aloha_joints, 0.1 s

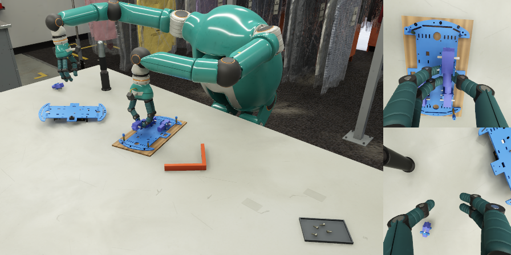R joints 109 87 -82 68 109 -91 -27, 553 -471 108, -8 12 -99, 84 54 0, 47, tips 0 -33 145, 12 32 147, -12 32 147. L joints 108 37 -66 84 -102 95 -5, 567 22 56, 10 3 -99, 28 -96 0, 11, tips 0 14 144, 12 -18 146, -12 -12 147. Torso joints 356. Base. Camera 1278 932 651, -64 -60 -48, -68 73 0
[1.893, 0.646, -1.156, 1.462, -1.786, 1.650, -0.081, 0.09, 0.000, 0.014, 0.144, 0.012, -0.018, 0.146, -0.012, -0.012, 0.147, 1.904, 1.513, -1.426, 1.179, 1.911, -1.593, -0.472, 0.38, 0.000, -0.033, 0.145, 0.012, 0.032, 0.147, -0.012, 0.032, 0.147, 0.356, 0.000, 0.000, 0.000]

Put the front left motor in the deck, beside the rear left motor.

[1.893, 0.645, -1.156, 1.461, -1.786, 1.650, -0.081, 0.00, 0.000, -0.010, 0.132, 0.012, 0.004, 0.137, -0.012, 0.010, 0.136, 1.876, 1.537, -1.424, 1.131, 1.875, -1.570, -0.462, 0.38, 0.000, -0.032, 0.145, 0.012, 0.032, 0.147, -0.012, 0.032, 0.146, 0.356, 0.000, 0.000, 0.000]
